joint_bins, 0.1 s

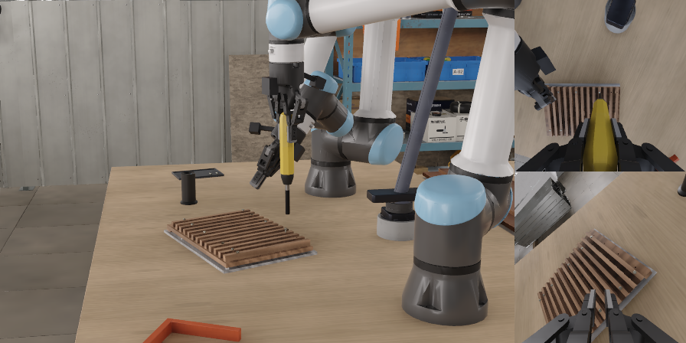R joints 40 -4 151 182 104 -115, 318 -101 127, 59 18 -79, -35 -82 -45, 12. L joints 42 -9 110 101 89 -116, 276 37 267, -2 0 -100, -37 93 0, 29. Camera 569 1569 539, -14 -96 -23, -99 15 0

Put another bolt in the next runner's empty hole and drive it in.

112 114 130 114 119 141 37 129 129 129 130 128 129 58
